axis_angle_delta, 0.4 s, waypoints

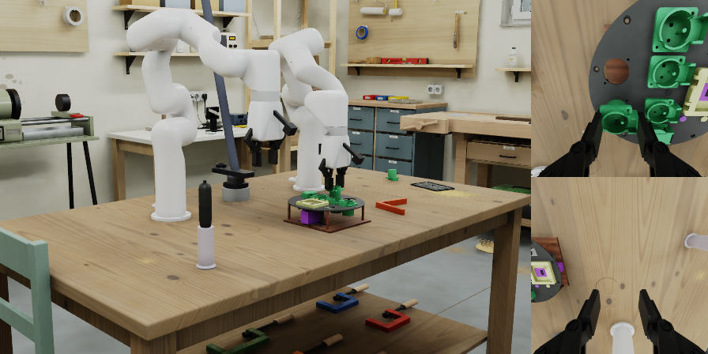R 472 -315 239, 0 -1 -100, -1 -100 1, 52. L 408 59 115, 0 1 -100, -1 -100 -1, 46. Camera 1681 -1496 498, -70 69 -18, 70 72 0

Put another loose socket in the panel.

right position: 0.0 0.0 0.0; rotation: 0.91 0.02 0.42 0.2
left position: 0.1 0.1 -0.9; rotation: -0.21 -0.97 0.14 0.2; gripper: 3.6
